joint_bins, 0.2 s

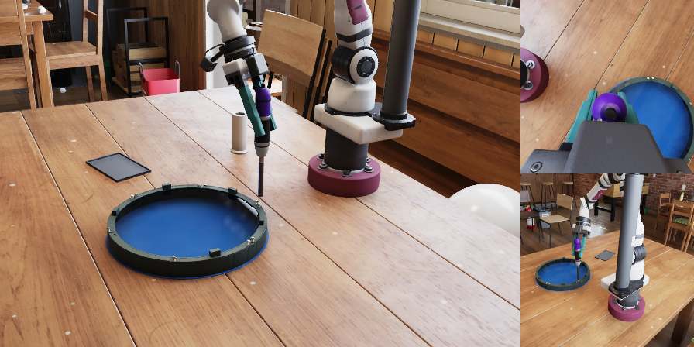R joints 2 9 120 3 77 -152, 266 84 205, -19 38 -91, 90 44 -1, 30. Camera 787 1018 585, -44 -80 -41, -88 47 3

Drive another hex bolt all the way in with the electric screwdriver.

127 125 132 130 123 129 0
